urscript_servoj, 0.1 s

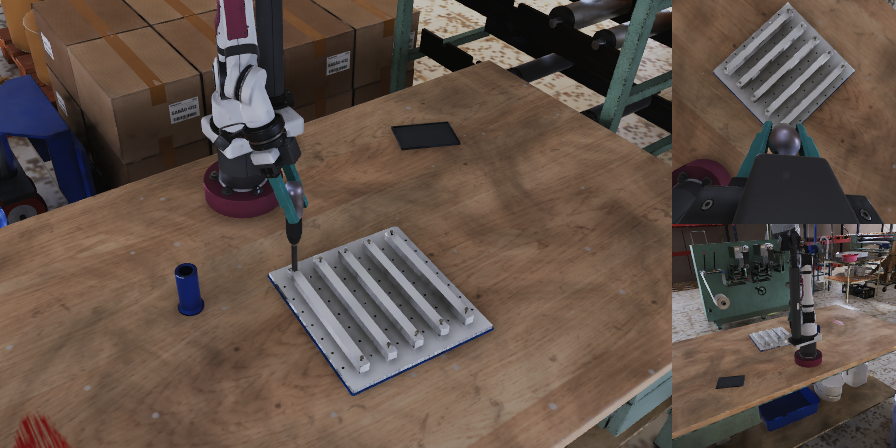R joints 24 0 136 18 44 -93, 293 -48 182, 27 21 -94, 59 -81 0, 34. Camera 1101 -553 968, -61 45 -65, 57 82 3
servoj([0.4115, -0.0003, 2.3680, 0.3094, 0.7673, -1.6303])
rq_move(147)

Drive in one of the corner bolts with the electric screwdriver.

servoj([0.4119, 0.0075, 2.3730, 0.3215, 0.7547, -1.6390])
rq_move(255)
